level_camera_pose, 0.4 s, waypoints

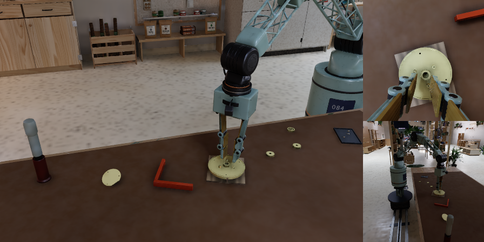R 164 661 938, -2 100 1, -86 -2 51, 30. Base. Camera 736, 0 49 87, 100 0 0
R541665484498600501414498551030 B500500500

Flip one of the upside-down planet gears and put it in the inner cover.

R554665492492595530403486521044
